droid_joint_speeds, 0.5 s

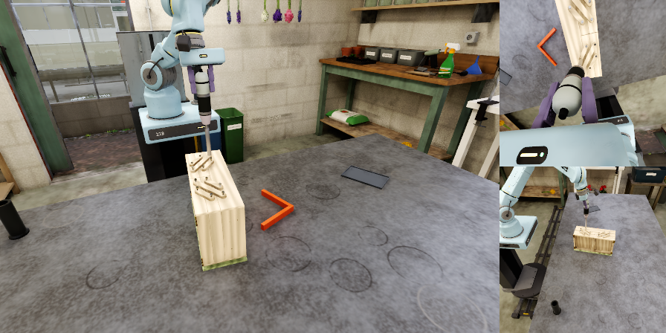R joints -48 43 -72 95 30 71 132, 611 31 381, 26 -3 -97, -12 -99 0, 33. Torso joints 586. Base. Camera 1273 -111 521, -81 34 -48, 40 92 -2

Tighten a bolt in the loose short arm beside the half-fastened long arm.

[0.00, 0.00, 0.00, 0.00, 0.00, 0.00, 0.01, 0.72, 0.000, 0.000, 0.000, 0.000]
